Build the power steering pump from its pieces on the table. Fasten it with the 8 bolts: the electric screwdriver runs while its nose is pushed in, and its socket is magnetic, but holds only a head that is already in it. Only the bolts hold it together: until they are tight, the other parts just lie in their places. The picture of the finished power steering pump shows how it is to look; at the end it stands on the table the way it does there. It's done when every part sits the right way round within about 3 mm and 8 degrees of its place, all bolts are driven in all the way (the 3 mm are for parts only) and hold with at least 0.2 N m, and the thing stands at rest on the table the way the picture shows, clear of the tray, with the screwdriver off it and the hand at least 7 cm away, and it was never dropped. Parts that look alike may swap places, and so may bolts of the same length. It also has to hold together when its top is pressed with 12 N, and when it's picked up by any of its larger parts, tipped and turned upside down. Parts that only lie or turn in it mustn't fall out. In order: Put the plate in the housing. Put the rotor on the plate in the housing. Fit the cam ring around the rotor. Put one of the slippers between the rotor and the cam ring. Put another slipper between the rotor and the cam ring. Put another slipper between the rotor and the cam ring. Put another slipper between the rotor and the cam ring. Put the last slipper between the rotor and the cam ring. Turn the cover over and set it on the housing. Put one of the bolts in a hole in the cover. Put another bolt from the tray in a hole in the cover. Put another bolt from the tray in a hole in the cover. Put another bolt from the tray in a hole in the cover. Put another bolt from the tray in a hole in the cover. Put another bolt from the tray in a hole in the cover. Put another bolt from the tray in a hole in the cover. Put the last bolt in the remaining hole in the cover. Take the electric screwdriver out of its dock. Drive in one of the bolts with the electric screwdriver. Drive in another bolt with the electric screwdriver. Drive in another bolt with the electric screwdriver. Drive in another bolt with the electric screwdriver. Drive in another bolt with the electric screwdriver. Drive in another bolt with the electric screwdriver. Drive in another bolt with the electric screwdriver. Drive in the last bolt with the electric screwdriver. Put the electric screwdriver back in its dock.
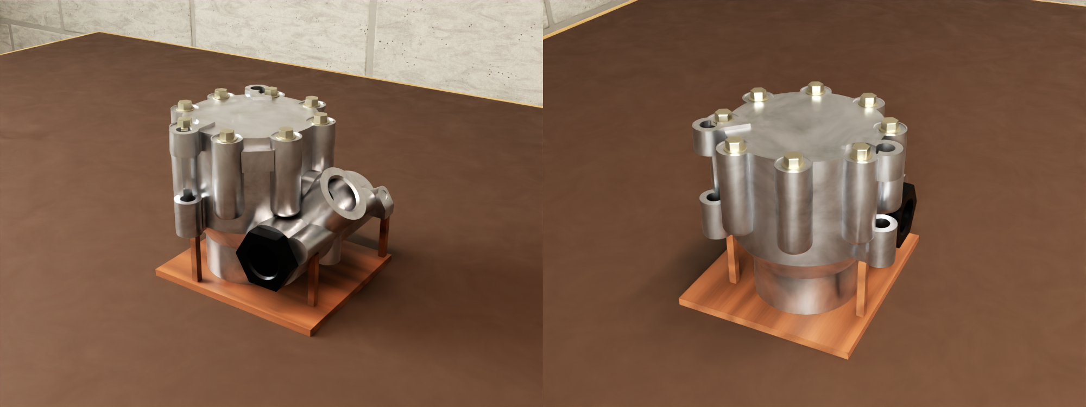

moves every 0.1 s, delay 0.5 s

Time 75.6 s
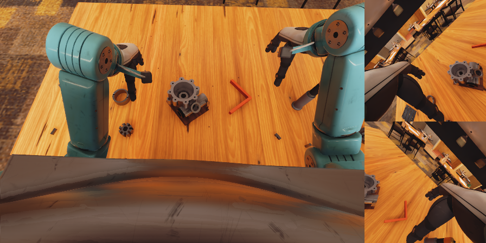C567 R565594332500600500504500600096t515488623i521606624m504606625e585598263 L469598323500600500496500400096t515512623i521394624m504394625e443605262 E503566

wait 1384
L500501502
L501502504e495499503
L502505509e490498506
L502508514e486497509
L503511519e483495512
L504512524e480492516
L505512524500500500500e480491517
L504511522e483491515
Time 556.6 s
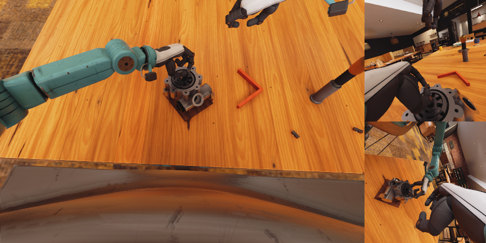C567 R538578351490593536402497481009t517530607i518564608m507544574e611539288 L506616346555583492442531424000t518465606i519444607m507455563e406575292 E503566

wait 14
L500501500
L499502500500499499500
L499503500500498499500
L499503501
L500503500500499500500
hold
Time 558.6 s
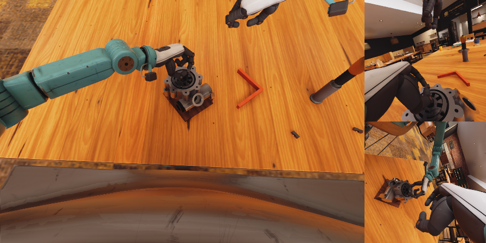C567 R538578351490593536402497481009t517530607i518564608m507544574e611539288 L506616346555583492442531424000t517465606i519444608m507455563e406575292 E503566

L501501499
L502501498
L502501498500500499500
Li501503499
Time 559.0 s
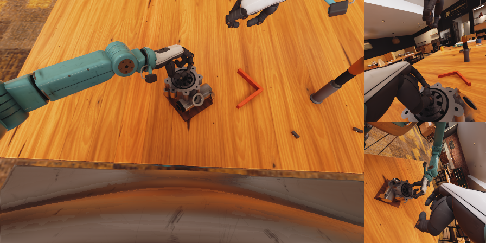C567 R538578351490593536402497481009t517530607i518564608m507544574e611539288 L505617346556583493444532423000t517465606i519444608m507455563e406576291 E503566

L499501499498500497500
L499501499496500494500
L498500501495500492500i500504498e496492504
L497500501494500490500
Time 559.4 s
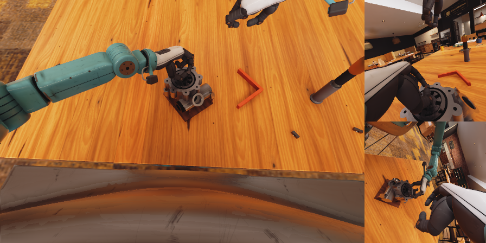C567 R538578351490593536402497481009t517530607i518564608m507544574e611539288 L506618345556583494444532423000t517465606i519444608m507455563e406577290 E503566

L497500502493499490500t501495498
L497501501492498490500
L498501501492497491500
L499502501492496491500
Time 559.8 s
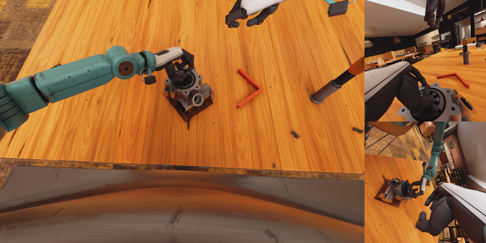C567 R538578351490593536402497481009t517530607i518564608m507544574e611539288 L506618345561579491446532422000t517465606i519444608m507455563e405576290 E503566

L499502501493498493500
L499502501494500495500i501505498
L499502502495501497500t500496498
L499502501495503498500
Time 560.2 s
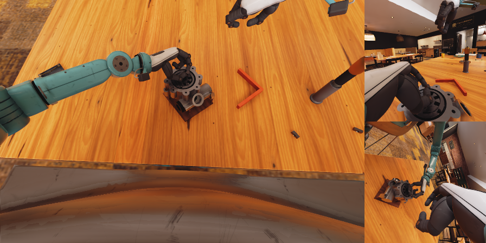C567 R538578351490593536402497481009t517530607i518564608m507544574e611539288 L505618345572568484452531418000t517464606i519444608m507455563e405578289 E503566

L499501501496504498500
L499501501496504498500
L500501501496503498500
L500501501496503499500
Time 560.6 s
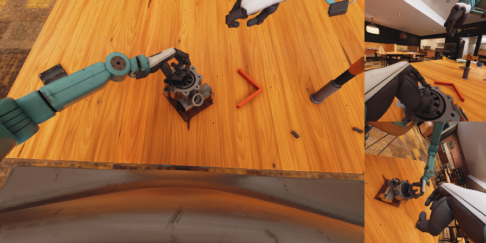C567 R538578351490593536402497481009t517530607i518564608m507544574e611539288 L505618346578559480457527414000t518464606i518444608m507455563e407583285 E503566

L500501501495501501500
L500502501495499504500
L500502501496497505500
L499502501497497505500
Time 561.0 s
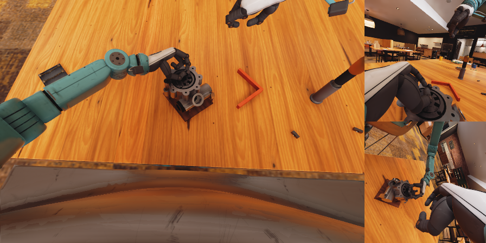C567 R538578351490593536402497481009t517530607i518564608m507544574e611539288 L505618346578556472453523415000t518464606i519444608m507455563e410585285 E503566

L499501501498498503500
hold
hold
hold
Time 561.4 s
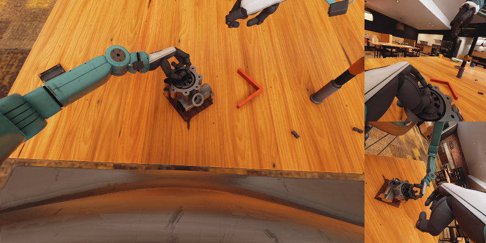C567 R538578351490593536402497481009t517530607i518564608m507544574e611539288 L505618346577556468452516414000t518464606i519444608m507455563e411583288 E503566

hold
hold
hold
Li501505497
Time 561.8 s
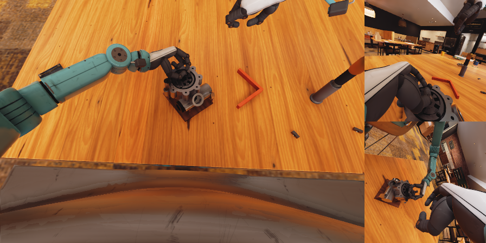C567 R538578351490593536402497481009t517530607i518564608m507544574e611539288 L505618346575557468454512412000t519464606i519444608m507455563e409581289 E503566

hold
hold
hold
hold
hold
Lt498497498
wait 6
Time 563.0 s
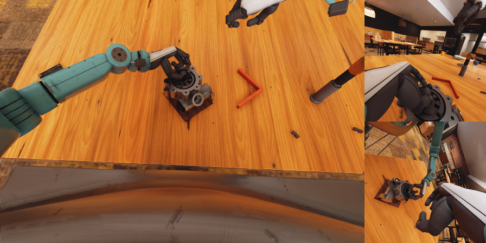C567 R538578351490593536402497481009t517530607i518564608m507544574e611539288 L505618346575557468454512412000t519464606i519444608m507455563e409581289 E503566

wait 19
Li501505497
hold
hold
hold
hold
L499500500
L499499500501500500500
L500497500503501499500
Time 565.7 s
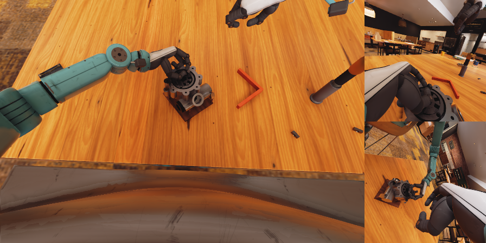C567 R538578351490593536402497481009t517530607i518564608m507544574e611539288 L505618346575557468454512412000t519464606i519444608m507455563e409581289 E503566

L501496500505503498500
L501496500507504498500
L501497500508505498500
L500498500509505497500
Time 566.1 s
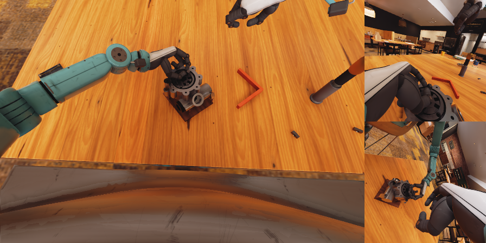C567 R538578351490593536402497481009t517530607i518564608m507544574e611539288 L505618346575558468454512412000t518465606i519445608m507455563e409581289 E503566

L500498500509504497500
L501498499507503498500
L500499500504502499500
hold
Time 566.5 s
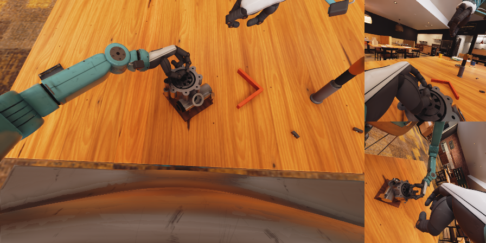C567 R538578351490593536402497481009t517530607i518564608m507544574e611539288 L505617346575558470450520416000t517465606i519445608m507455563e410582288 E503566

L500500500
hold
hold
hold
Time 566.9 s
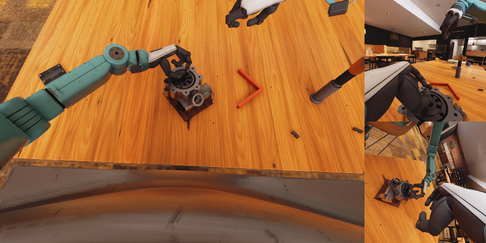C567 R538578351490593536402497481009t517530607i518564608m507544574e611539288 L505616346576559472447531421000t517465606i519445608m507455563e412585286 E503566

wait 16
Lt501496498
hold
hold
hold
hold
hold
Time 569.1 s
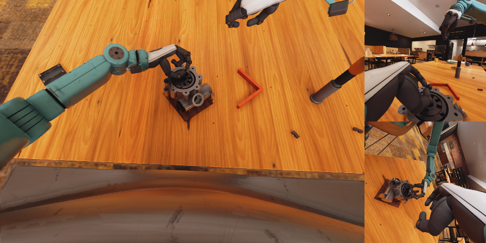C567 R538578351490593536402497481009t517530607i518564608m507544574e611539288 L505616346576559472446531422000t517465606i519445608m507455563e412585286 E503566

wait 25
L500501500500500502500
L500502500499499504500
L500502500498498505500
L500502500498498504500e495491506
L501502499
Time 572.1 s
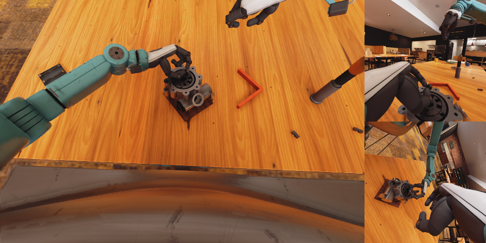C567 R538578351490593536402497481009t517530607i518564608m507544574e611539288 L505616346576559472446531422000t517465606i519445608m507455563e412585286 E503566

L501502499
L501502498
L501500498
L501500499
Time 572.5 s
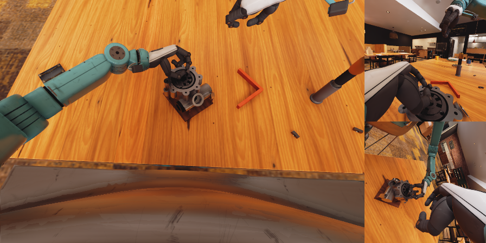C567 R538578351490593536402497481009t517530607i518564608m507544574e611539288 L505617346573562472446528421000t517465606i519445608m507455563e411584287 E503566

L500500500499500498500
L499501500497500495500t501496499i500504498
L498501500495500493500
L499501500494500491500
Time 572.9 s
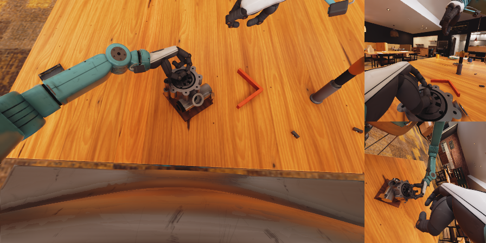C567 R538578351490593536402497481009t517530607i518564608m507544574e611539288 L505618346572563472446526420000t517465606i519445608m507455563e410583288 E503566

L498501501493500490500t500497499
L498502501493499490500t500497499i500502500
L501500500502500503500
hold
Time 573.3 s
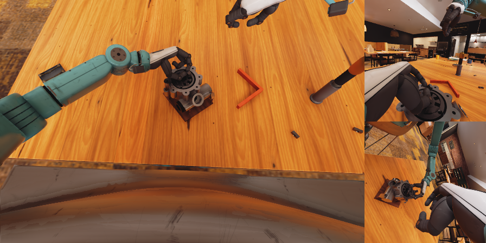C567 R538578351490593536402497481009t517530607i518564608m507544574e611539288 L505618346574560471447526419000t517465606i519445608m507455563e411584287 E503566

L500498500t500497499i500503499
hold
hold
Lt501497499
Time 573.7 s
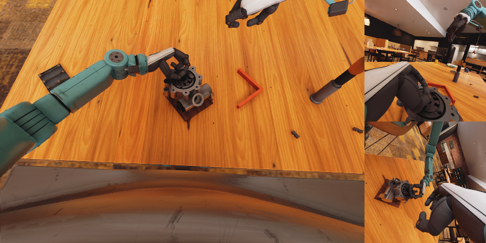C567 R538578351490593536402497481009t517530607i518564608m507544574e611539288 L505618346582547466451525417000t518461605i519448606m507455563e415588284 E503566

Li501503499
hold
Lt500496498
Li500503498
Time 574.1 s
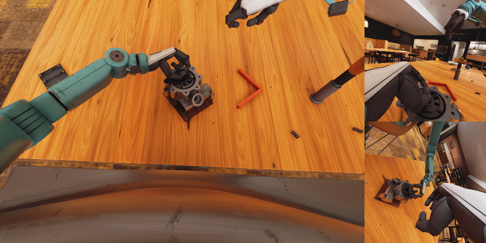C567 R538578351490593536402497481009t517530607i518564608m507544574e611539288 L505618345578553468449526418000t518460606i519449607m507455563e413587285 E503566

hold
hold
hold
hold
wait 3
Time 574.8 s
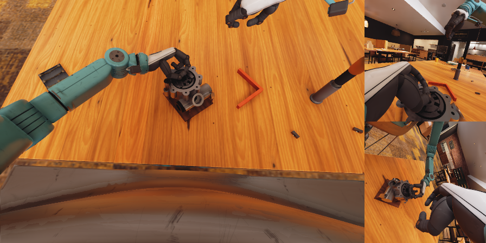C567 R538578351490593536402497481009t517530607i518564608m507544574e611539288 L505618345578553468449526418000t518460606i519449607m507455563e413587285 E503566

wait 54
L500499500
L500496500
L500492500
L500487500
L500480500
L500474500
L500471500
L500473500
L500478501e492487506
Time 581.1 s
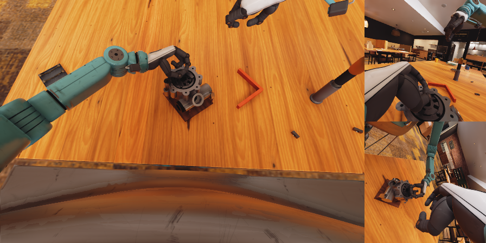C567 R538578351490593536402497481009t517530607i518564608m507544574e611539288 L505615345578553468449526418000t518460606i519449607m507455563e412586286 E503566

L500485501
L500491500
hold
hold
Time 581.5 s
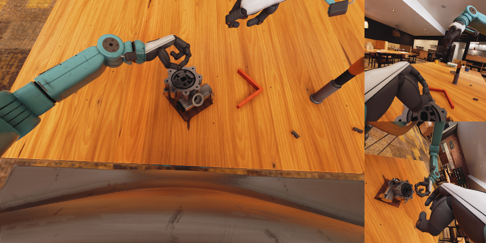C567 R538578351490593536402497481009t517530607i518564608m507544574e611539288 L505605345578553468449526418000t518460606i519449607m507455563e408582288 E503566

hold
hold
hold
hold
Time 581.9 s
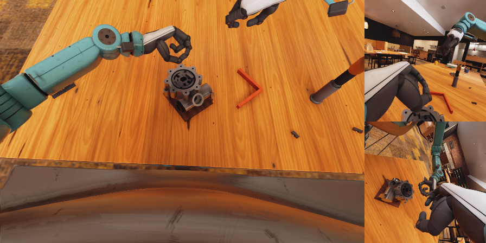C567 R538578351490593536402497481009t517530607i518564608m507544574e611539288 L505599346578553468449526418000t518460606i519449607m507455563e406578290 E503566

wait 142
L500501500t500497499i500502499m500500501
L501503500499501502500t500498500i500499500m500502504
L502507499498502505500t500504501i499493501m500502507
L503511499498503508500t500500501i499497501m500501506
L503515499497505511500t500506501i499493500m500500504
L504518499496506513500t500504500i500497500m500500502
L504520499496506514500t500506500i499494500m500500502
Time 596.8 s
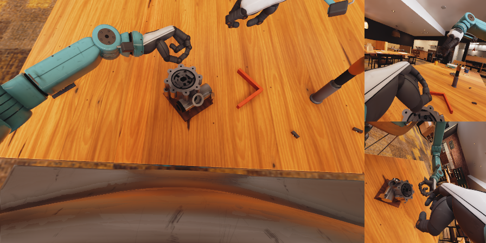C567 R538578351490593536402497481009t517530607i518564608m507544574e611539288 L505599346578553468449526418000t517460606i519449607m507455563e406578290 E503566

L502521499497505513500t500504500i500498500m500500502
L502519500498504510500t500505500i499495500m500500502
L501516500499503507500t500505501i499495500m500500502
L501512500499502504500t500504500
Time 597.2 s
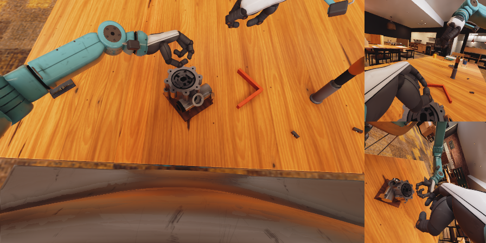C567 R538578351490593536402497481009t517530607i518564608m507544574e611539288 L506605345569561461442515420000t517463607i518443608m507457570e408575293 E503566

L500508500m500499502
L500504500
hold
hold
